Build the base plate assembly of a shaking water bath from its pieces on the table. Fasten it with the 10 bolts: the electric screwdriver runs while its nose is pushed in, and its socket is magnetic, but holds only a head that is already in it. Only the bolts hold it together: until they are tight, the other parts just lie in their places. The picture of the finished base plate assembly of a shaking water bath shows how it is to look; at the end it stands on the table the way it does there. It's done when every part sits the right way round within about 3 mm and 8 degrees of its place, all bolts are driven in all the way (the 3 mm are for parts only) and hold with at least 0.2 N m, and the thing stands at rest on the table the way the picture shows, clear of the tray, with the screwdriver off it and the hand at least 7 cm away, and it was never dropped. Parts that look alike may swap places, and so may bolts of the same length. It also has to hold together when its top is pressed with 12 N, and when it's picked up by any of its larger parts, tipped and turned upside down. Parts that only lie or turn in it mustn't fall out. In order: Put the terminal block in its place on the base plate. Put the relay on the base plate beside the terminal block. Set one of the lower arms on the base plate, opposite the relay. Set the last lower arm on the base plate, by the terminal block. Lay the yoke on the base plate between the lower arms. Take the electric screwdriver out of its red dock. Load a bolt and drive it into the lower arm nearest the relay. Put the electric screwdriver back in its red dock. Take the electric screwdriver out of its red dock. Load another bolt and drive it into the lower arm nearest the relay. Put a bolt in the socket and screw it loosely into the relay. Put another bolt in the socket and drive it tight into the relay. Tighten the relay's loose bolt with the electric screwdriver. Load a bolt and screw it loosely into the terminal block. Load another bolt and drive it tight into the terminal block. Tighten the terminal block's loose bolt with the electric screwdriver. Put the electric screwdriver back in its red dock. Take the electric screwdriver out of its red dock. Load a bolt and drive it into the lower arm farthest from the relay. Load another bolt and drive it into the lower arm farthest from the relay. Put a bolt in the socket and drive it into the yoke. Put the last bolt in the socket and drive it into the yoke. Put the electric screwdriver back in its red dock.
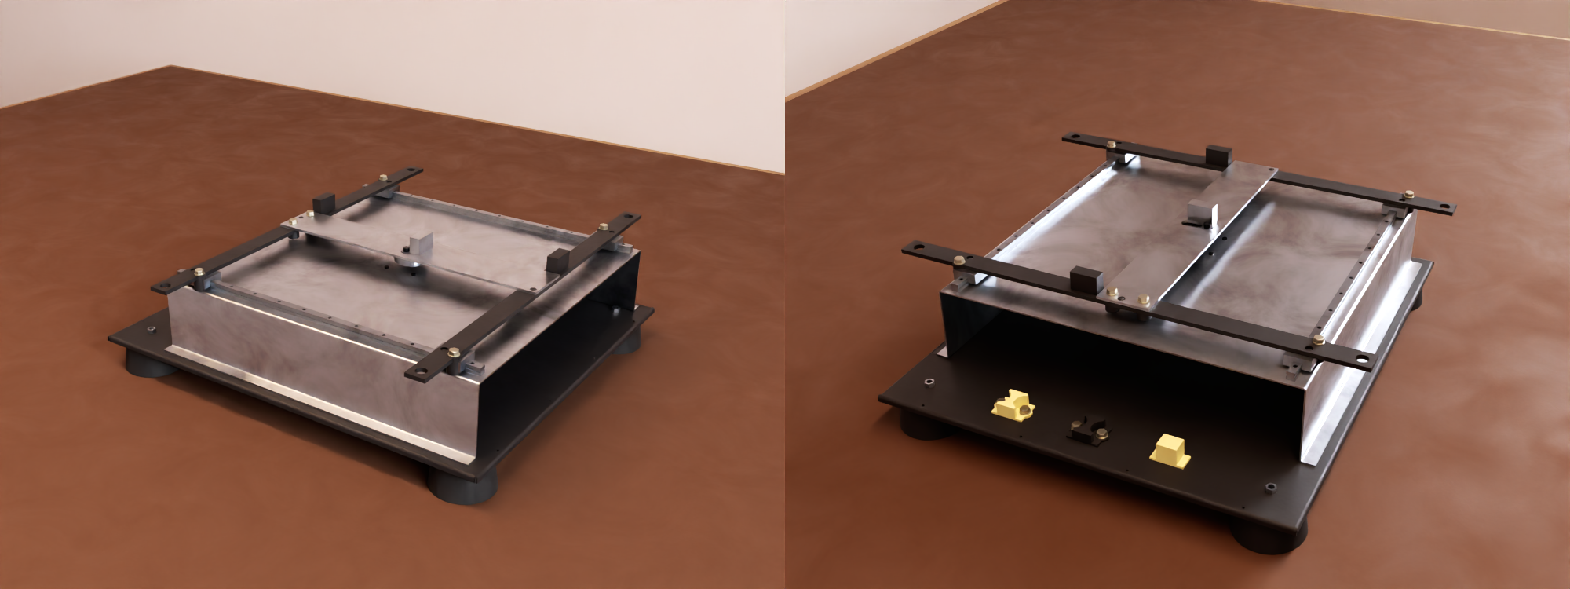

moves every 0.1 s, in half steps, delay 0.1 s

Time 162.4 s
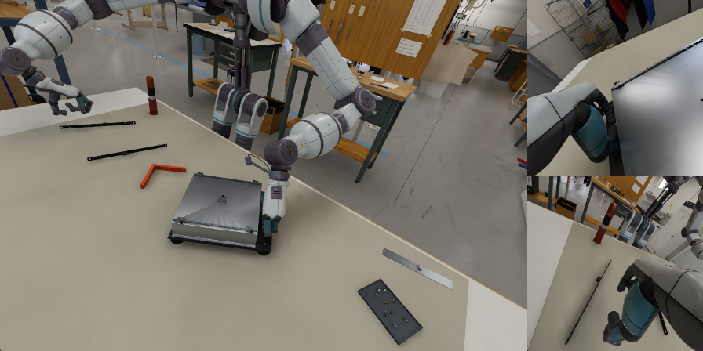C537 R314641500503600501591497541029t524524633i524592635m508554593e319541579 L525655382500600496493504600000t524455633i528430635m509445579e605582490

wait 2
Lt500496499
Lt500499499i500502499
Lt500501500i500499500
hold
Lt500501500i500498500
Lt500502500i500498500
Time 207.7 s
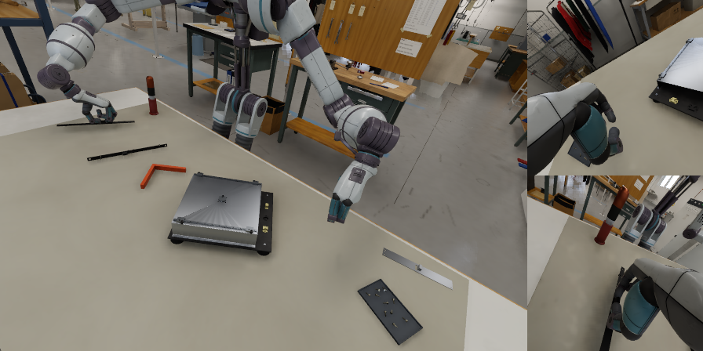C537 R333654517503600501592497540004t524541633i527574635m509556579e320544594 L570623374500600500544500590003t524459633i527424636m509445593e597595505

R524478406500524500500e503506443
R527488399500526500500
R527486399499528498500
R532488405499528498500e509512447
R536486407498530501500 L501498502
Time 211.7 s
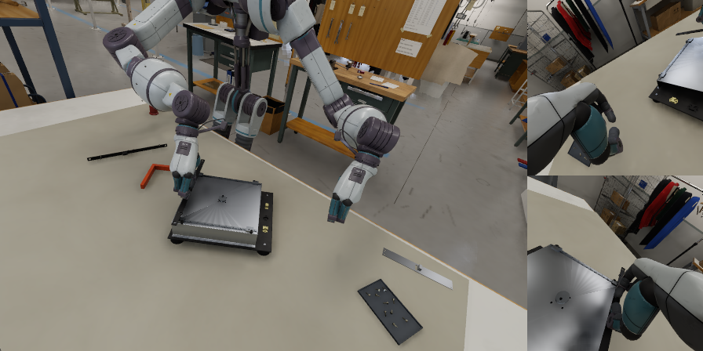C537 R461633391500600497492497400004t525541633i527574635m509556579e381566501 L570623374500600500544500590003t524459633i527424636m509445593e597595505

R500500500
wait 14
R500500500
R502508499
R500516497
R499520498
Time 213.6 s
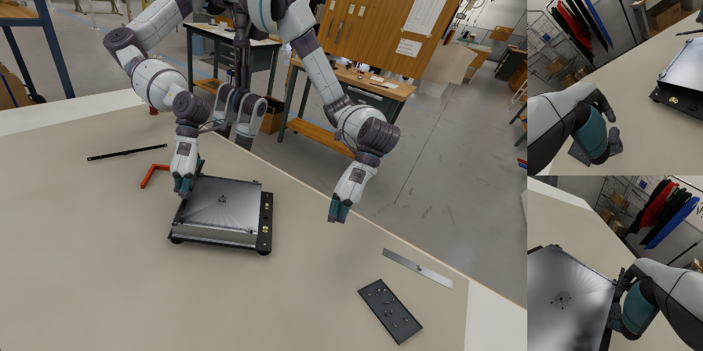C537 R461633391500600497492497400004t525541633i527574635m509556579e382566501 L570623374500600500544500590003t524459633i527424636m509445593e597595505

R499518498
R500516500
R500512500
R500510500
R500508500
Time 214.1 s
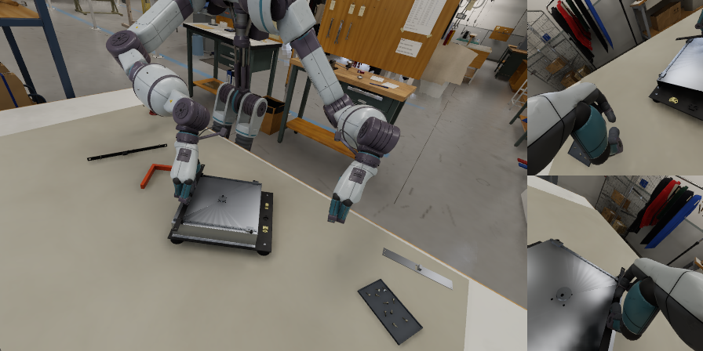C537 R461638391500600497492497400004t525541633i527574635m509556579e383568502 L570623374500600500544500590003t524459633i527424636m509445593e597595505

R500506500
R500504500
hold
hold
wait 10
R501502502t501505498i501495497
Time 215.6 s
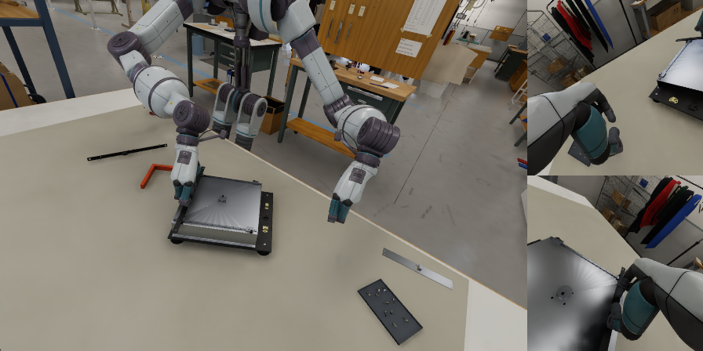C537 R461640391500600497492497400004t525541633i527574635m509556579e383569502 L570623374500600500544500590003t524459633i527424636m509445593e597595505

Rt500500499i500499500
Rt500499500i500501500
hold
Rt500499500i500501500
Rt500498500i500501500
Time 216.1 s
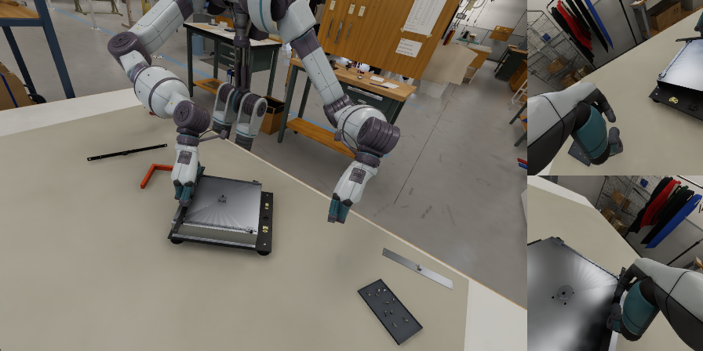C537 R461640391500600497492497400006t524540633i527576635m509556579e384569502 L570623374500600500544500590003t524459633i527424636m509445593e597595505

Rt500496500i499503500
Ri499503499
Rt500498500i499503499
Ri500502500m500499503
Rm500498508
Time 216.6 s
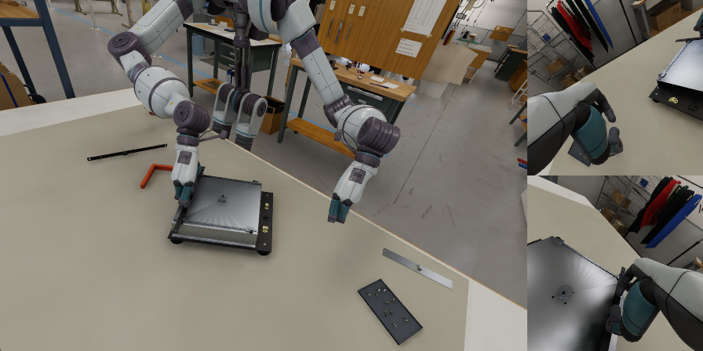C537 R461640391500600497492497400011t524536633i526579635m509556579e384569502 L570623374500600500544500590003t524459633i527424636m509445593e597595505

Rt500500501m500498509
Rm500499509
Rm500500506
Rm500500504
Rt500501500
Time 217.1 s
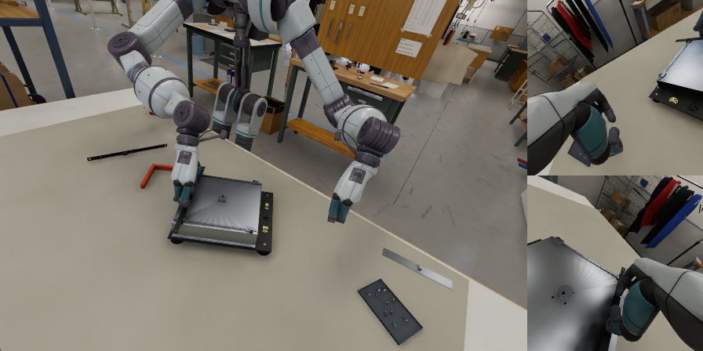C537 R461640391500600497492497400010t524536633i526580635m509554591e384569502 L570623374500600500544500590003t524459633i527424636m509445593e597595505

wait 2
R499492498
R497480500
R495466504e483482495
R492458506m500500501
R486454508
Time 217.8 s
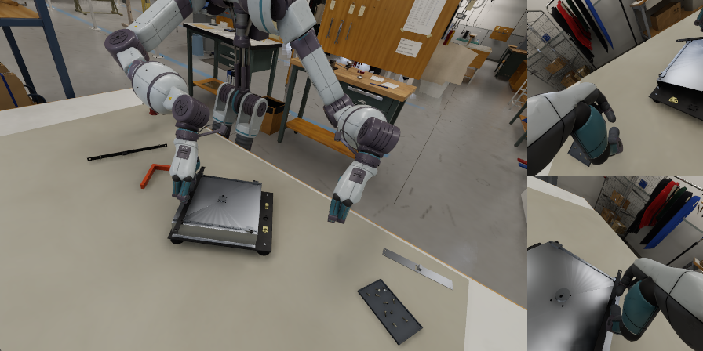C537 R460635391500600497492497400009t524537633i526580635m509554592e382567502 L570623374500600500544500590003t524459633i527424636m509445593e597595505

R482456509
R485466510
R488478507
R493488503
hold
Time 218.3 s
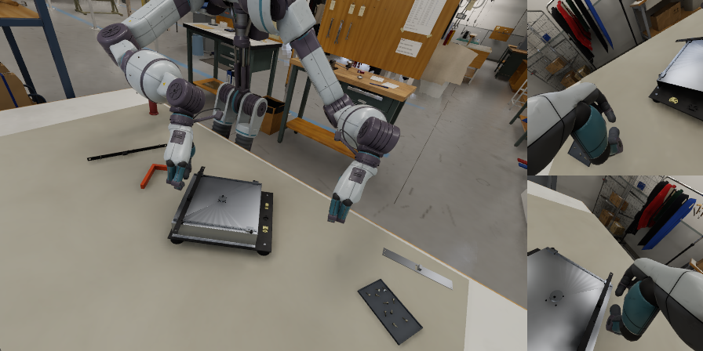C537 R457626393500600497492497400009t524537633i526580635m509554593e376564503 L570623374500600500544500590003t524459633i527424636m509445593e597595505

hold
hold
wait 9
R500502500
R505510496500498500500e505498496
R511522494
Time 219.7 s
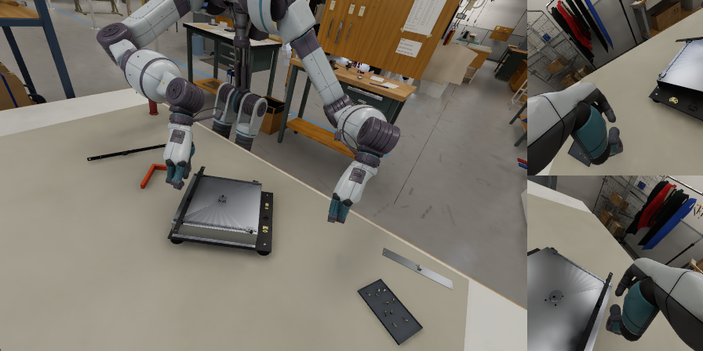C537 R456626393500600497492497400009t524537633i526580635m509554593e375563503 L570623374500600500544500590003t524459633i527424636m509445593e597595505

R517534489500498500500
R520544487500496500500
R515540490
R509534495e513512500
R503526497
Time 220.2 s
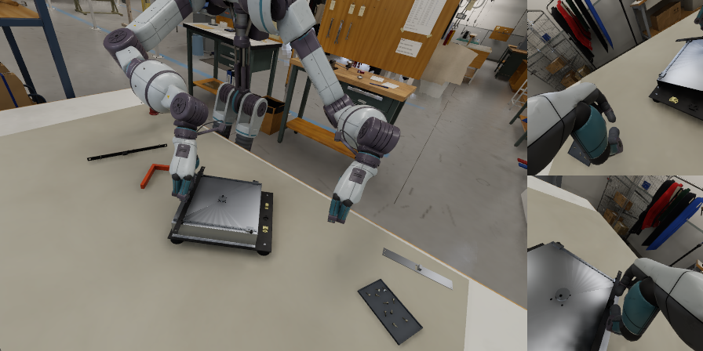C537 R460634391500600497495497400009t524537633i526580635m509554593e381567502 L570623374500600500544500590003t524459633i527424636m509445593e597595505

R500522500
R498514501
R500510500
R500506500
R501506502
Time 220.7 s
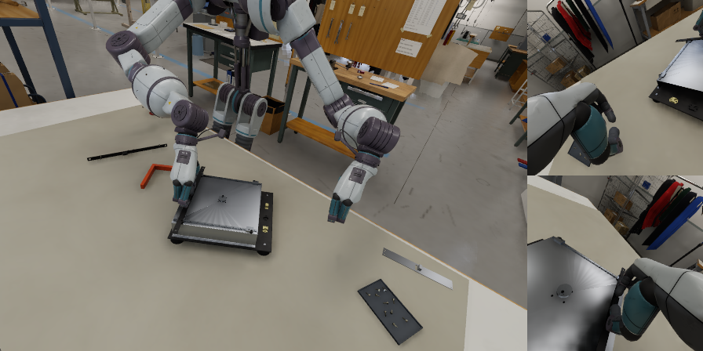C537 R461640391500600497495497400009t524537633i526580635m509554593e382569502 L570623374500600500544500590003t524459633i527424636m509445593e597595505

hold
Rt500499500
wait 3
Rt500502500i500498500
Rt500504500i500495500
hold
Ri501495500
Rt500498500i500499500
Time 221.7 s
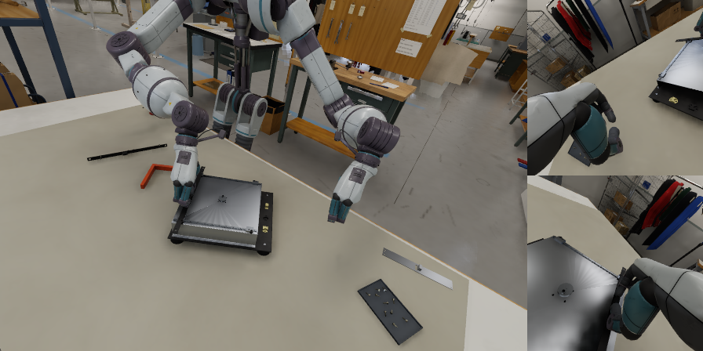C537 R461640391500600497495497400005t524540633i526577635m509554593e383569502 L570623374500600500544500590003t524459633i527424636m509445593e597595505

Rt501502498i501496498m500500498
Rt501507496i501493496m500499496
Rt501509496i502491495
Rm500500496
Rt501509497i502490496m500500496
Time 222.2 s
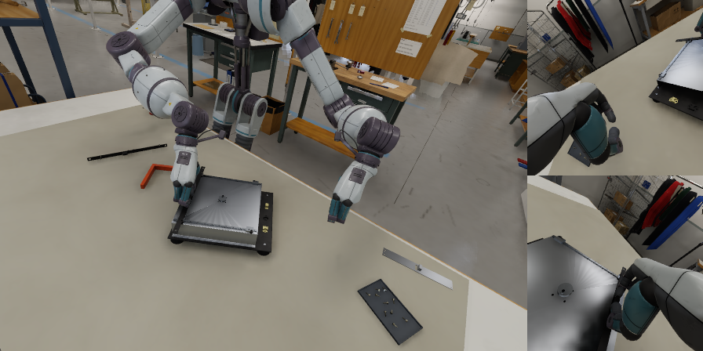C537 R461640391500600497495497400002t525541632i527575634m509553589e383569502 L570623374500600500544500590003t524459633i527424636m509445593e597595505

Rm500500496
Rt500509497m500500496
Rm500500496
Rm500500496
Rm500500497
